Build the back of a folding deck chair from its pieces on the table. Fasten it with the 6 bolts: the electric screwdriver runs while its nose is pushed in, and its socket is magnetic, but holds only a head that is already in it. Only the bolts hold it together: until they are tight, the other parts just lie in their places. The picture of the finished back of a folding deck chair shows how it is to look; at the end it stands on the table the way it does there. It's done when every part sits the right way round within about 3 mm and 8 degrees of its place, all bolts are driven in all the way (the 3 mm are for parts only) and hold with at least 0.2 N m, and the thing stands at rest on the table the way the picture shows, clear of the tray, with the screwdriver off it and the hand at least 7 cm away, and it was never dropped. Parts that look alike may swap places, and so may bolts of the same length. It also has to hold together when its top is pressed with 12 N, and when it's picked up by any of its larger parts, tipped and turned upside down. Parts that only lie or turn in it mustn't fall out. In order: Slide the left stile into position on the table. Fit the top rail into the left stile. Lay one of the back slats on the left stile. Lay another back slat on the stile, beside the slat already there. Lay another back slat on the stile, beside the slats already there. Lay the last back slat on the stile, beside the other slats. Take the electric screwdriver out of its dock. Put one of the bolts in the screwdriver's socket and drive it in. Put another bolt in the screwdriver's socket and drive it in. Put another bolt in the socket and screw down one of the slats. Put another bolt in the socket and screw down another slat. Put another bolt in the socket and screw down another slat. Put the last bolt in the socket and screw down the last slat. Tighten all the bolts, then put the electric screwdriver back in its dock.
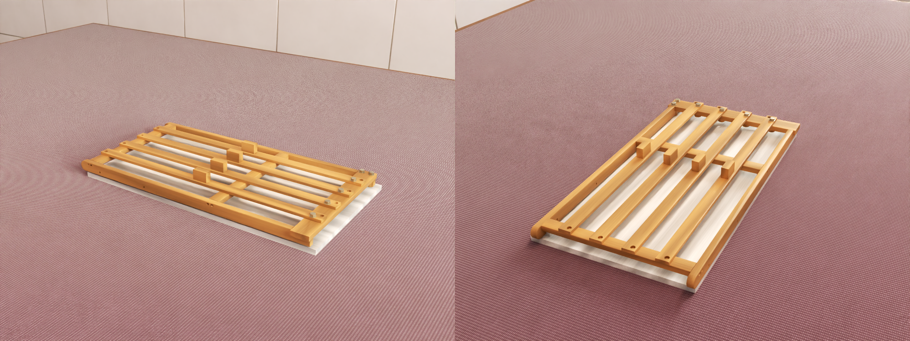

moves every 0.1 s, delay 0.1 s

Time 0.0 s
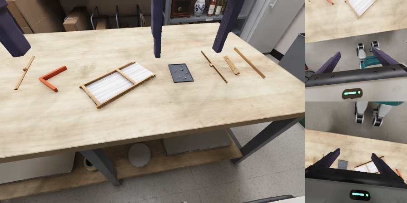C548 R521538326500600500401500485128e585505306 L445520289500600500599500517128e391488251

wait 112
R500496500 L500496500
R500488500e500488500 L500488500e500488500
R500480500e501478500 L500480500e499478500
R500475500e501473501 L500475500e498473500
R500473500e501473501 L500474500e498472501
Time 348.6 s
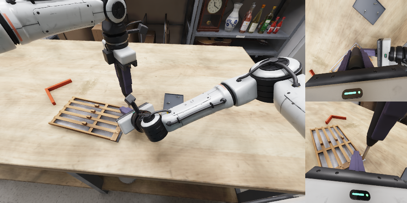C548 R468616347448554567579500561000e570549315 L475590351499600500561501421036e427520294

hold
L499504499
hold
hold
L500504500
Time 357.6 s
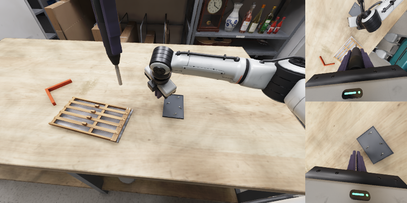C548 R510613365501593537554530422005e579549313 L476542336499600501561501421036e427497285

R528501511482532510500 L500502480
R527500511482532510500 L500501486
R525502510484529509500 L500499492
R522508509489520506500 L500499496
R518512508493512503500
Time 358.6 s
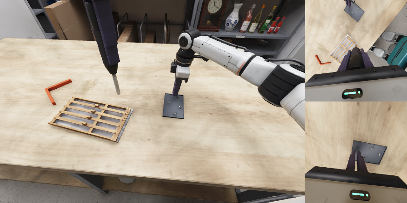C548 R529619373494600501490500401008e579552313 L476543327499600500561500421036e420495282

hold
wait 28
R501501500501502502500
R501503500501504505500
R503506501501506508500
R503507501501507510500e520506492
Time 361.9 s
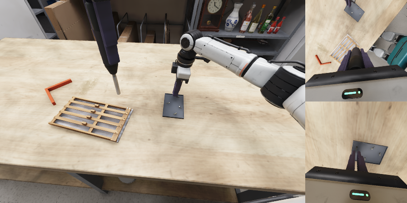C548 R529619373489599502486501401008e583554311 L476543327499600500561500421036e420495282

R503507500501506508500
R502506500501504505500
R501507500
R500506501500501501500
R500504500
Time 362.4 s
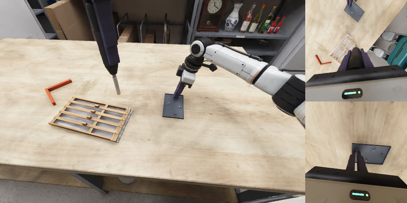C548 R530624374479598505478500402008e588557309 L476543327499600500561500421036e420495282

R500503500
R500503500
R500503500500500500497
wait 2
R500503500500500500504
R500503500500500500504
hold
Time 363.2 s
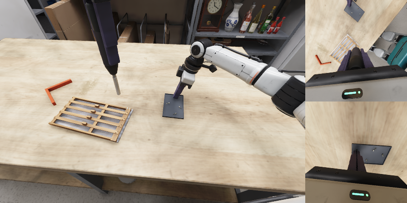C548 R530624374479598505477500403002e588557309 L476543327499600500561500421036e420496282

hold
hold
hold
hold
hold
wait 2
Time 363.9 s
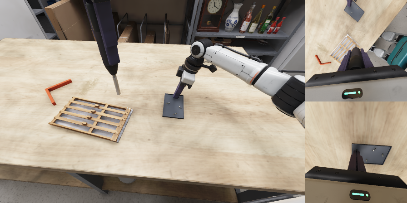C548 R530624374478598505477500403002e588557309 L476543327499600500561500421036e420496282

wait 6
R500503500500500500509
R500499500
R500493500500499499500
R500484500501498499500
R498478497503496498509
R495480492509489494500
R492486486515481490500
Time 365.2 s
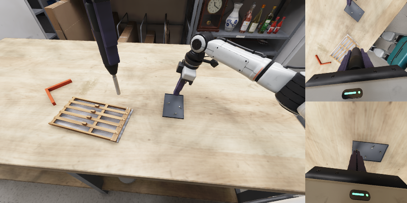C548 R530617373481598508483505402003e589555309 L476543327499600500561500421036e420495282

R488491481521473487500
R486493478524468484500
R484494477525467483500
R482494477526466484500e508496497
R480494476526466484500
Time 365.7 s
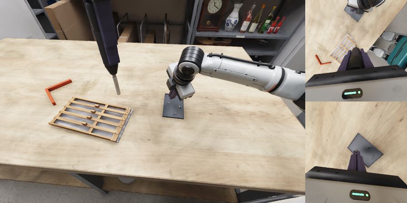C548 R521611361494588548548545424003e598552306 L476543327499600500561500421036e420495282

R479493476525467483500
R479493475525467483500
R478493474526466484500
R478492473526466484500
R477492473526467484500
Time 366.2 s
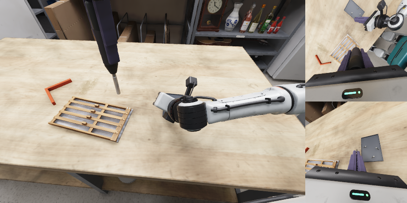C548 R509607346477560576591542495003e599553305 L476543327499600500561500421036e420495282

R476492472526467484500e503500498
R476492472526467484500
R477493477523471486500
R478495485518477489500
R481497499510486494500
